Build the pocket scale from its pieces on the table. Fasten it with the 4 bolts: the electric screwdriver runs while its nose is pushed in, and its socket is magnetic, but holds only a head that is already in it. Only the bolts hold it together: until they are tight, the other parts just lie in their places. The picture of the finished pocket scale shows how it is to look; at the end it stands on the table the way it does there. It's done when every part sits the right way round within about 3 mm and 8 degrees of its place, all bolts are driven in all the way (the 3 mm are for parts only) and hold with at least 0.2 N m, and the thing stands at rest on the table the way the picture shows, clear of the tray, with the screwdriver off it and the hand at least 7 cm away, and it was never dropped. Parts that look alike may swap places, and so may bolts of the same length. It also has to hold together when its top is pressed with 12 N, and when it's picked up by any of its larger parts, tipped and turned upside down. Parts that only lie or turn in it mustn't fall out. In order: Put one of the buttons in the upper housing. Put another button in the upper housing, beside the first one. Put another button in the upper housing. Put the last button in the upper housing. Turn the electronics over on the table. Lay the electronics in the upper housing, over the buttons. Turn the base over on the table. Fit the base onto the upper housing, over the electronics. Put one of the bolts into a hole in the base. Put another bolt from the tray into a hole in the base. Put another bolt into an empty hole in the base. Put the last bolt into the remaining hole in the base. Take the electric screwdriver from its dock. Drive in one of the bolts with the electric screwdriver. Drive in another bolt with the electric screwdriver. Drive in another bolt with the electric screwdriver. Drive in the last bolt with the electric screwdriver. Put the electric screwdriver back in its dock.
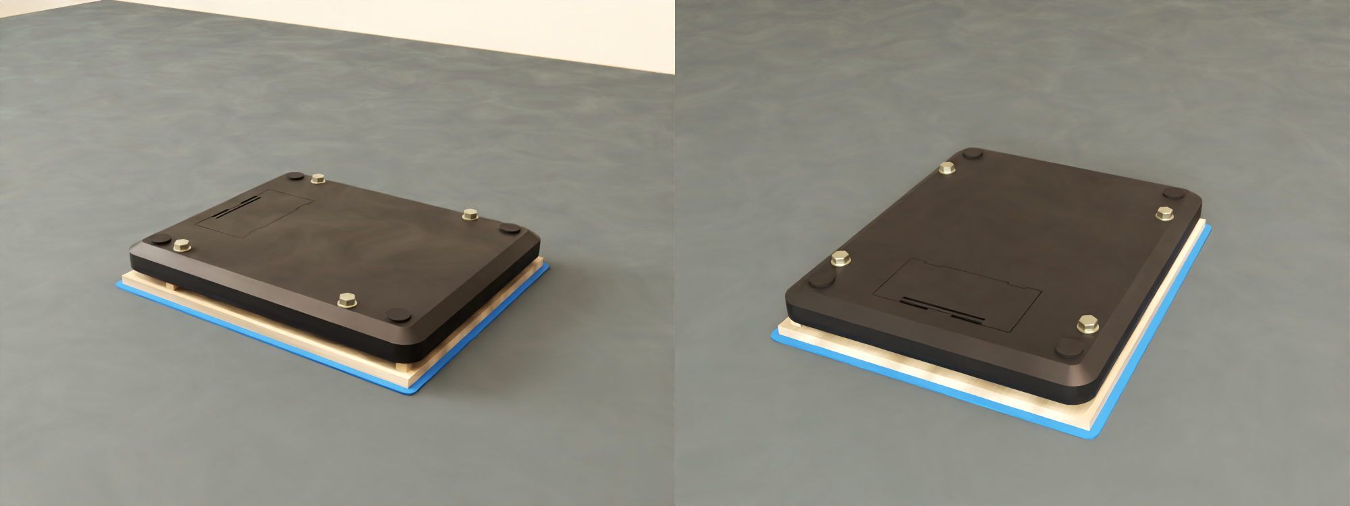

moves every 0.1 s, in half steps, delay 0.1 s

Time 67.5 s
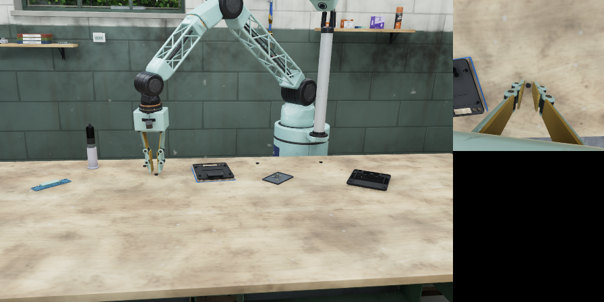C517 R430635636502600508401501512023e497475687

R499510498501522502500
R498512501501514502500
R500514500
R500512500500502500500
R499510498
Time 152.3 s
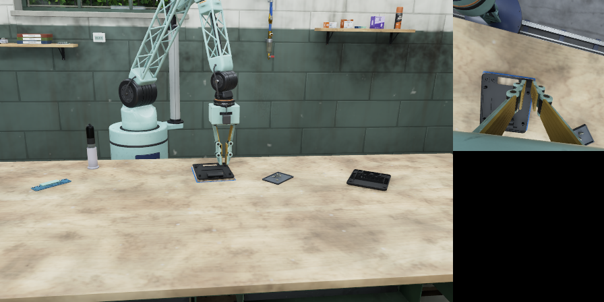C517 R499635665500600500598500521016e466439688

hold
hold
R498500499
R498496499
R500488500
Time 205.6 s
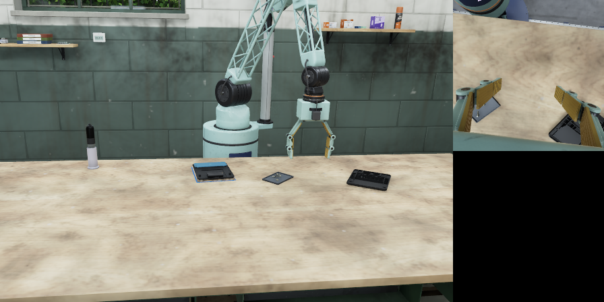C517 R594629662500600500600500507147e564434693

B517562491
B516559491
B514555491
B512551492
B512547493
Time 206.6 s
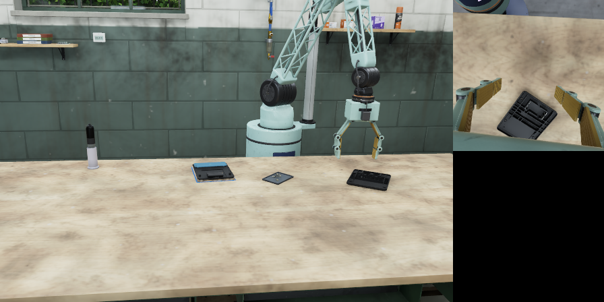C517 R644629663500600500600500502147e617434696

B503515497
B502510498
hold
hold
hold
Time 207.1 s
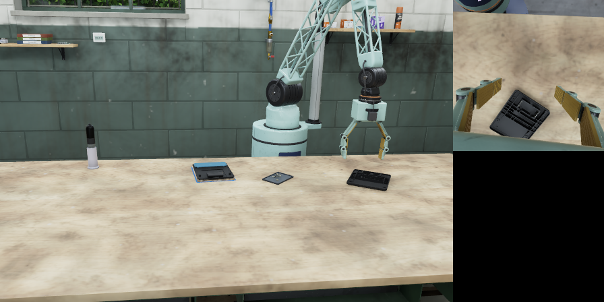C517 R649629664500600500600500501147e624434696

hold
hold
hold
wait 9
R500498500500498500500
R501496497501494502523
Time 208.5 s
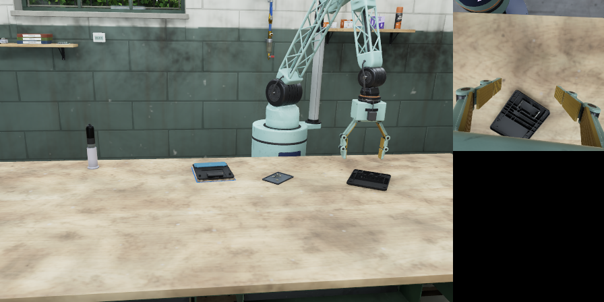C517 R649629664500600500600500501147e624434696

R502494495501486502500
R502492495500480504500
R501490493500474504500
R502488490501468506500
R501488488500466509500
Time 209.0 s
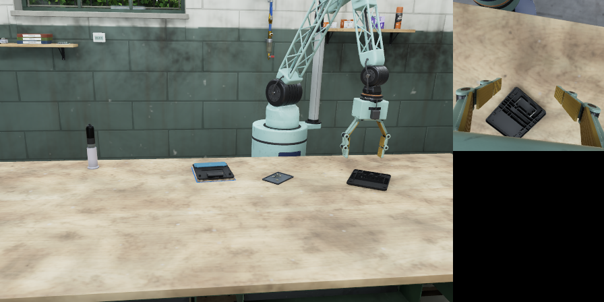C517 R650627662497600500599502516147e624433698

R502488490499466512500
R502488490499466512500
R502490490499466512500
R502492490499468512500
R504494489498468514500
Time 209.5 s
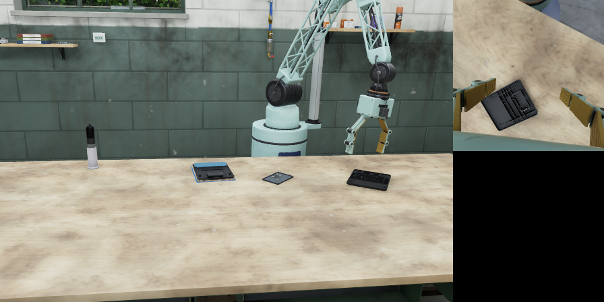C517 R650624660488599498587511548170e627433700

R502494490498468514500
R503496492499468516500
R500496491497468517500
R503498492497468517500
R500498491497468517500
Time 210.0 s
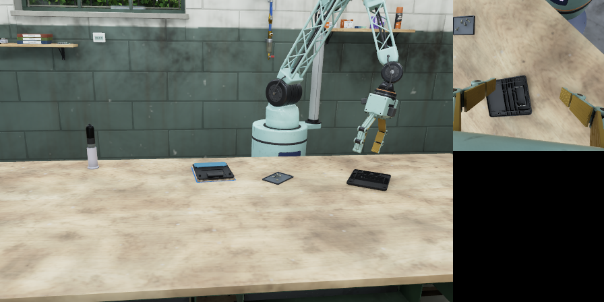C517 R651622657477597492566522572170e633435702

R502498490497468517500
R500498491497468517500
R502498490497468517500
R502500490498470519500
R503500492498470519500
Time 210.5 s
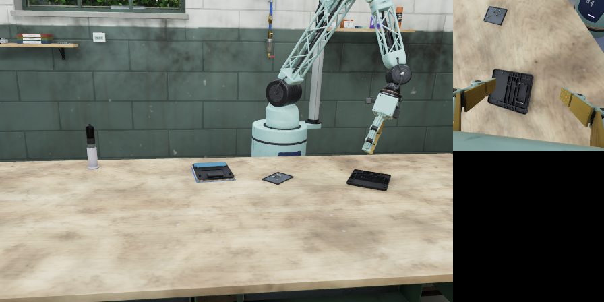C517 R651621654466592481536531588170e640437704

R502502490496470520500
R500502491496470520500
R502504490499470521500
R502502490499470521500
R503504492496470520500
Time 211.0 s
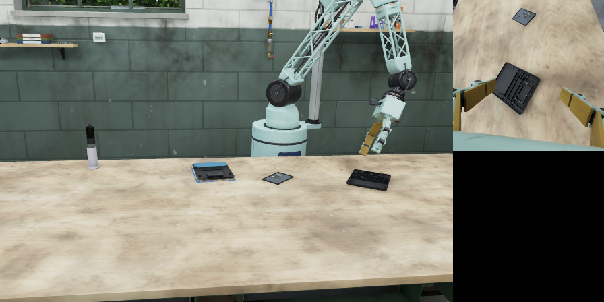C517 R651622652457585469503536593170e650442705

R501504493496470520500
R501506493497470521500
R500504491497472521500
R504506489497472521500
R503506492499470522500
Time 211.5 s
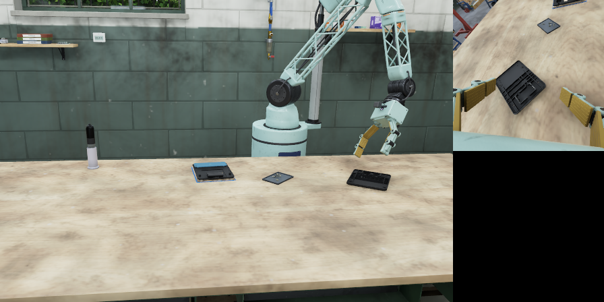C517 R652623649453576455470534589170e660447707

R501510493499470522500
R501510493497472521500
R503508492497472521500
R503510492499472522500
R502510490499472522500
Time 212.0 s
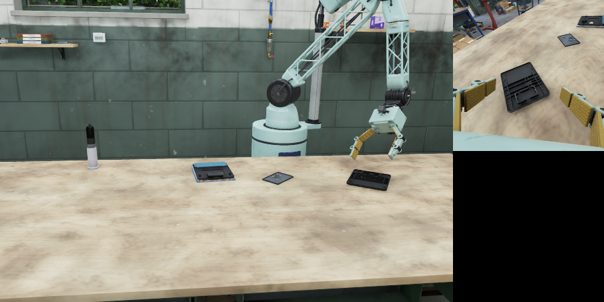C517 R652625647453566441440525576170e671454708

R502510490499470522500
R503510492499470521500
R501514493499472521500
R503514492500474520500
R502512495501478517500
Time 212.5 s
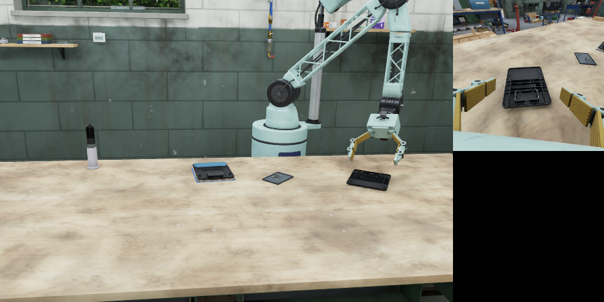C517 R653628644458556429418510556170e681463708

R501508497499484512500
R501506497499490507500
R501504497
hold
R500500500500500500500
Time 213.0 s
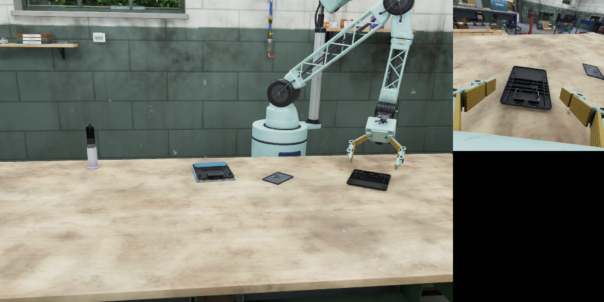C517 R654631643462552424410501545170e685468707

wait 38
R500502500500500500490
R500504500
R500508500
R501514502
R501520502501500502500
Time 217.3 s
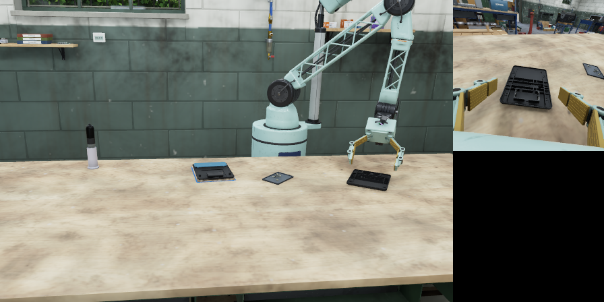C517 R653632643462552424411501545159e686469707

R501522502
R501520502
R501518502502500499500
R500516500
R500514500
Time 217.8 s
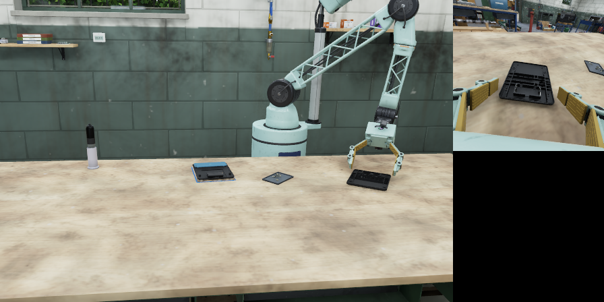C517 R654637644462552424411500545160e690474706

R500510500
R500506500
R499504498
hold
hold
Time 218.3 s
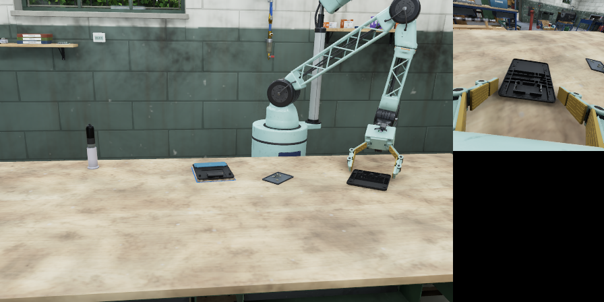C517 R654640643462553424411500545160e692477704

R501500502500500500480
R500500500
hold
hold
hold
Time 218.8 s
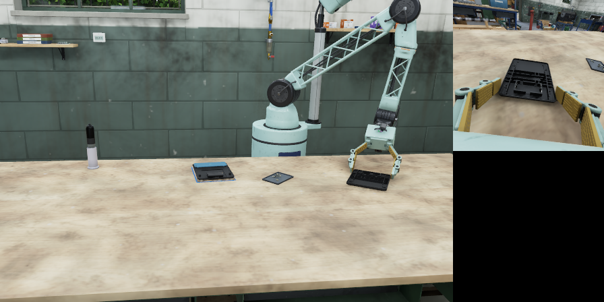C517 R654640643462553424411500545149e692477704

hold
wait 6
R500496500
R500484500
R500468500
R502448499
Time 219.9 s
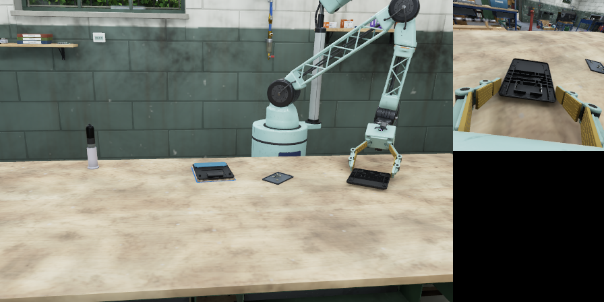C517 R654637643462553424411499545149e691475705

R500434500
R499426498
R499426498
R498428501
R498428501
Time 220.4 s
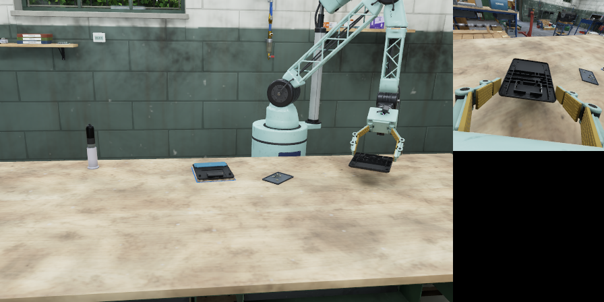C517 R654619643462554425411500545149e676457711

R500428500
R500436500
R500454500
R499472498494504496500
R499488498486514480500
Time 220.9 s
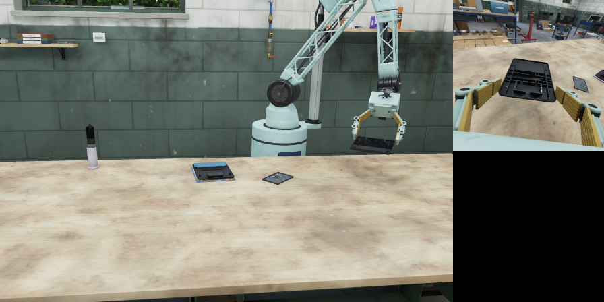C517 R653602643462554425411500545149e660443719

R500496500478526464500
R501500502473536453500
R501500502472540445500
R502500499471540443500
R500500500470540441500
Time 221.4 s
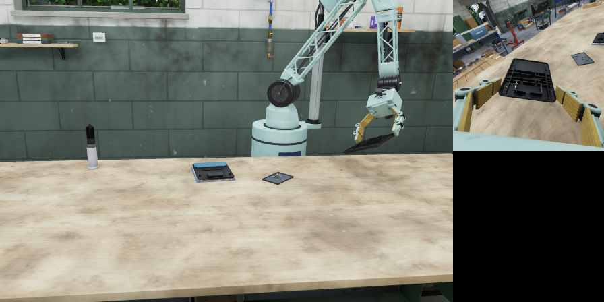C517 R653601644462553424438546564149e660442720

R500500500470542441500
R500500500471542443500
R502500499471542443500
R502500499470542441500
R500500500470540441500
